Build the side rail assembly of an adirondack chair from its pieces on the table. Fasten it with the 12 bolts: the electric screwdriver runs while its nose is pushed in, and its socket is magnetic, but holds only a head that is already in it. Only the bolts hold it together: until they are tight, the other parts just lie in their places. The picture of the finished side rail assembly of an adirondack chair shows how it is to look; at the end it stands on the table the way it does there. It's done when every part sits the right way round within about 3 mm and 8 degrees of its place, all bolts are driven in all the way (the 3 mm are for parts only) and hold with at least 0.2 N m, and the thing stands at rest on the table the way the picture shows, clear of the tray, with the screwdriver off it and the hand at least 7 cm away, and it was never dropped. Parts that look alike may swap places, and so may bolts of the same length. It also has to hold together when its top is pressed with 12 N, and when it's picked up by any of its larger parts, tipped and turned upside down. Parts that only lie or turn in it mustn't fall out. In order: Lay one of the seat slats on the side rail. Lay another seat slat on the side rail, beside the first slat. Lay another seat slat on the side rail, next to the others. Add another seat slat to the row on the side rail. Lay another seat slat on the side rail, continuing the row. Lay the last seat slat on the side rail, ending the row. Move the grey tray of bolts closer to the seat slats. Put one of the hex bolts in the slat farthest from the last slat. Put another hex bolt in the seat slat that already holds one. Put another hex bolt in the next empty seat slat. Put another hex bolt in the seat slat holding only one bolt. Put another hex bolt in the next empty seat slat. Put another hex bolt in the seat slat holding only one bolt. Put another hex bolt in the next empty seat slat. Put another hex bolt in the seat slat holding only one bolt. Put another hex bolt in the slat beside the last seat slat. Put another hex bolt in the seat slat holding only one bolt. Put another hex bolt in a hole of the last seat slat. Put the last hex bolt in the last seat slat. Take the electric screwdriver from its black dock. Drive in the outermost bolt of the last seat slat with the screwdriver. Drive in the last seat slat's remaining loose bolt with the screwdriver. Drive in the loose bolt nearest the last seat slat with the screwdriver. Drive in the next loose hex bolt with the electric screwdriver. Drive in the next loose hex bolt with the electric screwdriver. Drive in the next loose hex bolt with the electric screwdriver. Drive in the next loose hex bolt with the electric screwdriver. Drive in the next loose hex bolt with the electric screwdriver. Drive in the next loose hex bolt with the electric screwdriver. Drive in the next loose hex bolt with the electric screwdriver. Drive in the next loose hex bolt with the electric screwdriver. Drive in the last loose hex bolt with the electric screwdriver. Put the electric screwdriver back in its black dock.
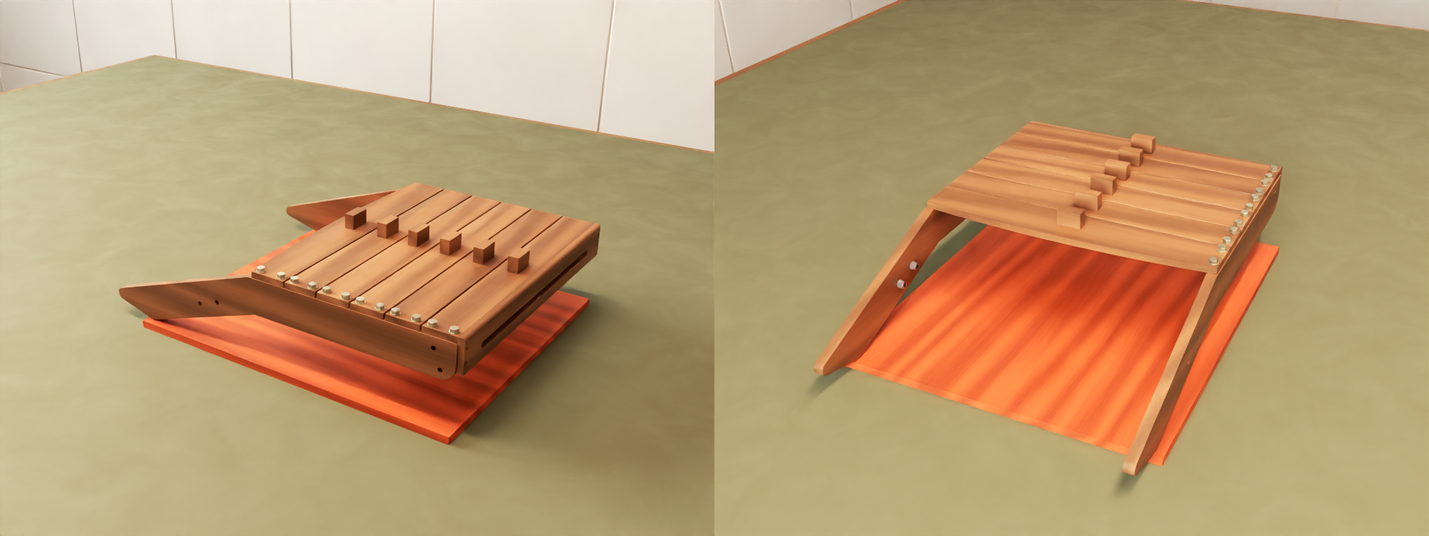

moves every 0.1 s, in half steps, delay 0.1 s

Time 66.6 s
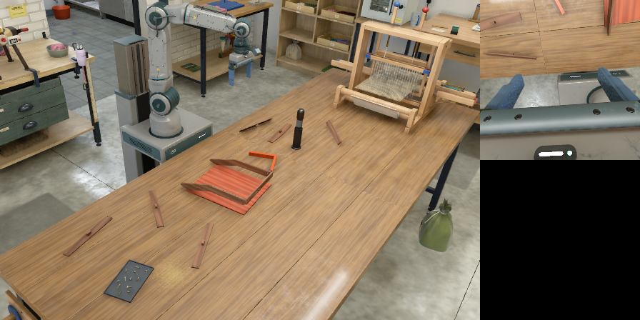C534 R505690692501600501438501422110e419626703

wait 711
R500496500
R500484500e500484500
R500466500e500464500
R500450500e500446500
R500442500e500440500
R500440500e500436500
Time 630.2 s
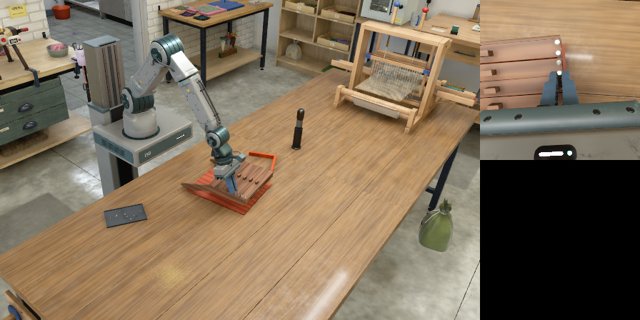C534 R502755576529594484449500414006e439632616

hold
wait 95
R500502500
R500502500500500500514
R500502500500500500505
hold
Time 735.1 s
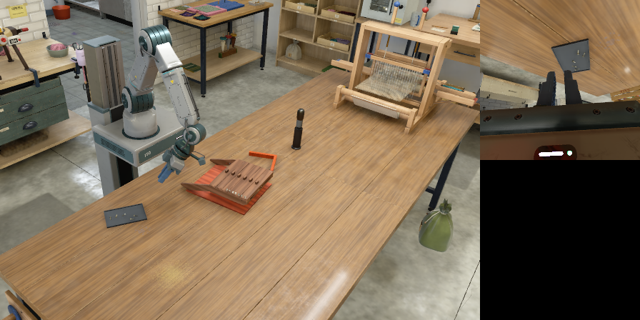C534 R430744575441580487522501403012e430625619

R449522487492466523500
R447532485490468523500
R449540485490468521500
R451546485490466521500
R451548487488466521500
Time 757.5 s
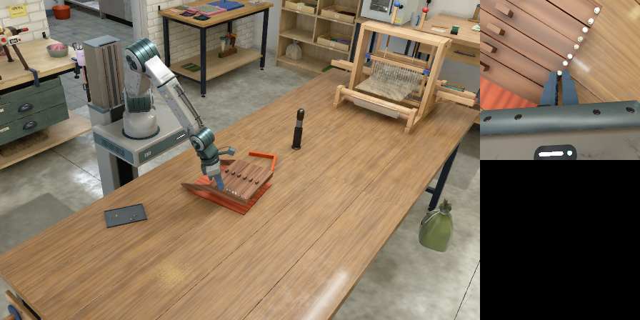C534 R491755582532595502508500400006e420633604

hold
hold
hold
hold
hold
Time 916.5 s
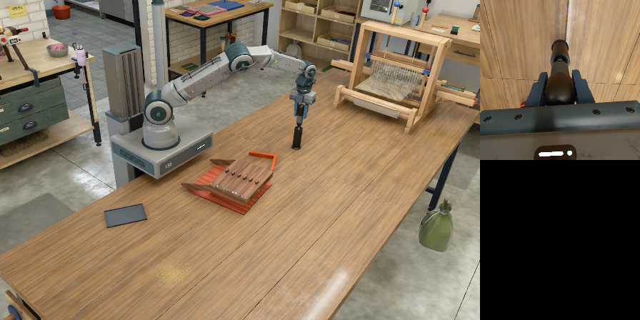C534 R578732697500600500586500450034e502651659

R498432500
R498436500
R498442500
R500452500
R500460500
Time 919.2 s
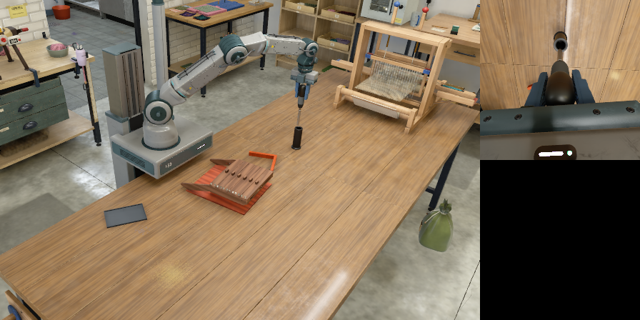C534 R574708693500600500586500450034e495641656

R433496429
R427500422
R424502420
R423500422
R423500424
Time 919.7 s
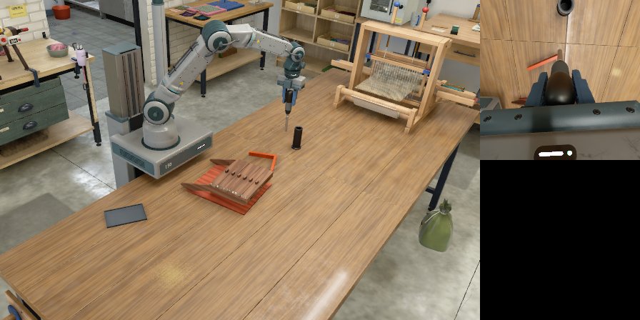C534 R559708676500600500586500449034e481627646

R423502424
R424504420
R426504420
R425502422
R423502424
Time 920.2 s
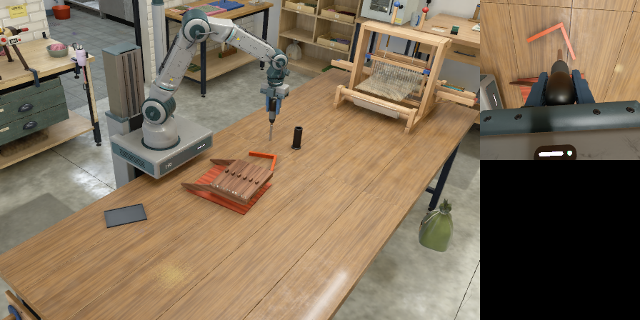C534 R540710656500600500586500449034e463616639

R423502422
R423502422
R426502420
R426502418
R428502418
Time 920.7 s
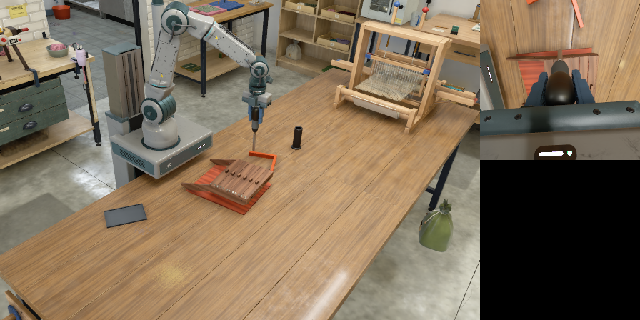C534 R519711634500600500586500449034e442609639

R428502418
R428502418
R428502418
R428502420
R425502422
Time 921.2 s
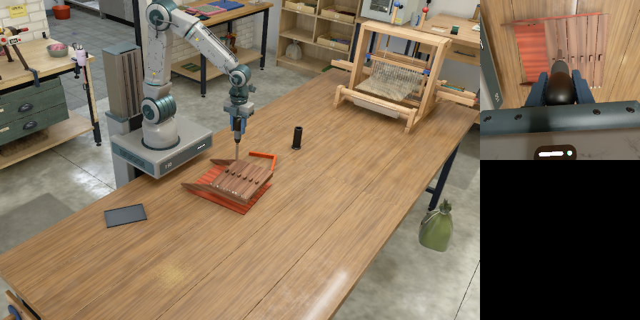C534 R503712615500600500586499449034e433608641

R425502426500500500500
R425502428
R430504435
R438506441
R448510453
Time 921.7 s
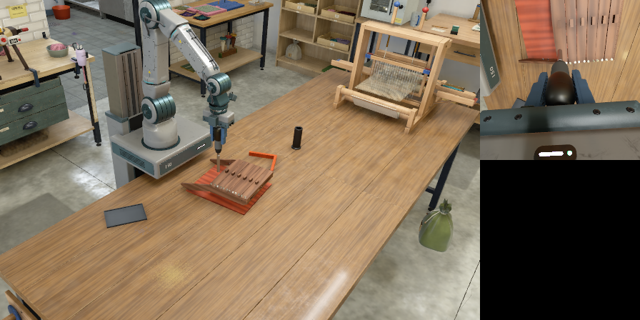C534 R485713598501600500586499449034e426607644

R460514462
R476520478
R489522489
R496516498
hold
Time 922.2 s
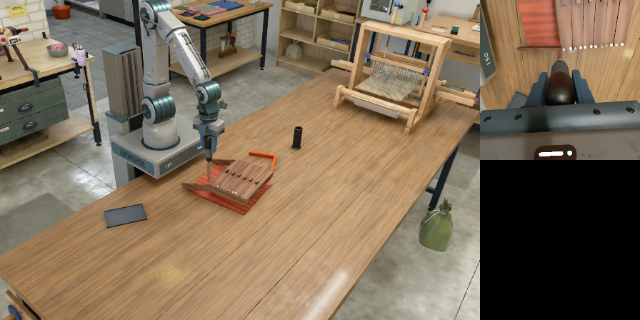C534 R477718591500600500586500450034e427607642

hold
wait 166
R502498500
R504498498
R507500495
R509502493502500500500
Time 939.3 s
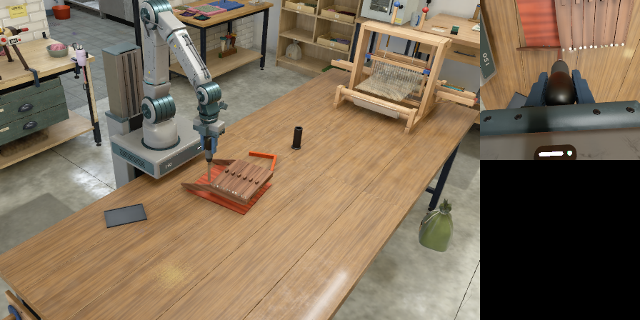C534 R478718590500600499586499449034e428607641

R509502493
R507500495
R504500496
hold
hold
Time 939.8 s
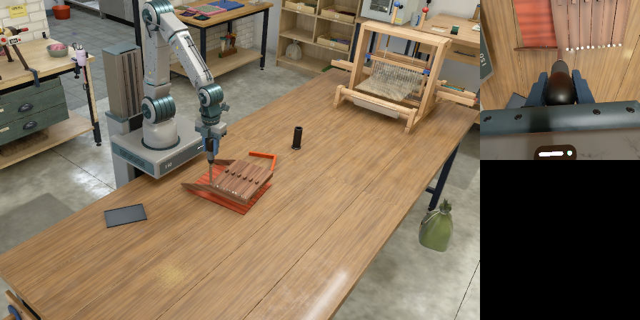C534 R480719589500600500586500449034e429607638

hold
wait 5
R500504500
R500508500
R500510500
R500510500
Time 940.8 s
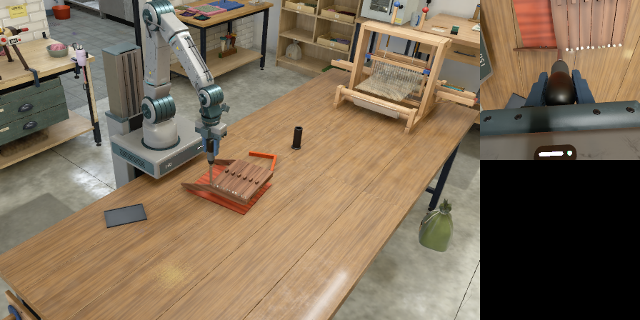C534 R480720589500600500586500449034e430608638

R500512502
hold
hold
R500506500
hold
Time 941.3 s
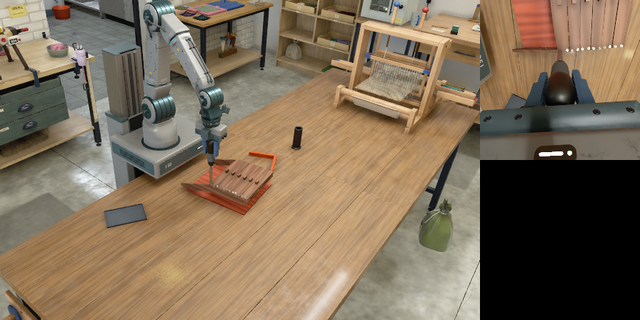C534 R480721589500600500586500449034e431608637

R500508500
R500508502
R500508502
hold
R500508502
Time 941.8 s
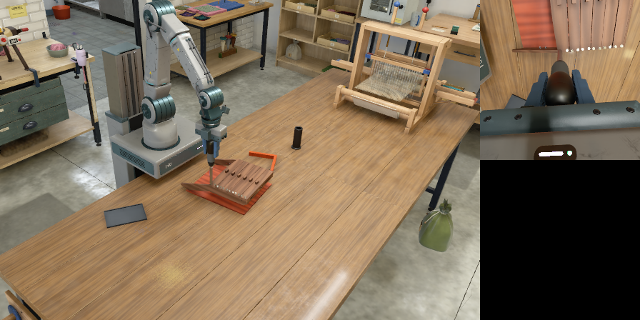C534 R480722589500600500586500449034e431608637

hold
R500508502
hold
R500508502
hold
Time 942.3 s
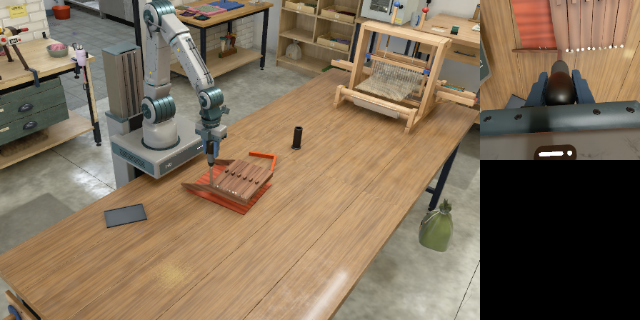C534 R480722589500600500586500449034e431608637

R500510502
hold
hold
R502508500
hold
